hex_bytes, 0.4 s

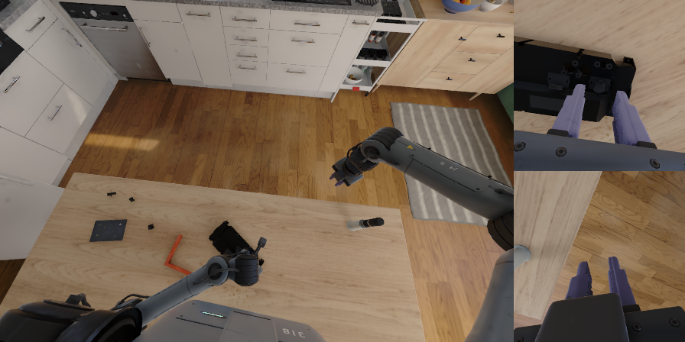R 336 688 238, 0 100 0, -50 0 87, 24. L -30 769 -78, 0 100 0, 71 0 -70, 37. Base. Head 10 68. Camera 865, 0 93 38, 100 0 0

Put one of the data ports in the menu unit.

800800800800800800BE477F7158017FD7FE69E6DB800800800800800
